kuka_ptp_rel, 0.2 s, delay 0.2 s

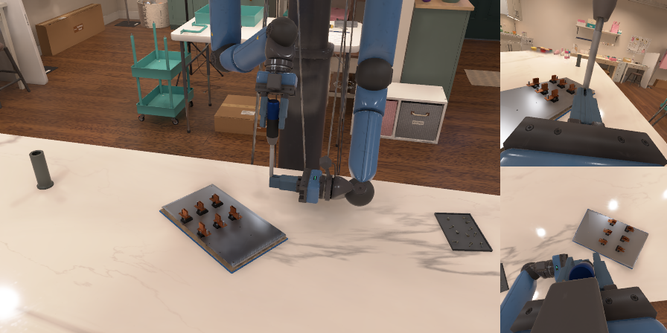R joints -45 -8 130 -21 -98 38, 389 -17 268, 51 1 -86, 0 -100 -1, 36. L joints 0 8 40 90 -90 48, 381 -9 94, 1 -100 -1, -100 -1 0, 3. Torso joints 785. Camera 1369 166 747, -83 -20 -52, -24 97 0

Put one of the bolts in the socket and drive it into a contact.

R: PTP_REL {A1 0.00, A2 -0.25, A3 -0.40, A4 0.03, A5 0.60, A6 0.23}
R: GRIP(0.4)
L: PTP_REL {A1 0.01, A2 0.04, A3 -0.07, A4 0.00, A5 -0.01, A6 -0.03}
L: GRIP(6.1)
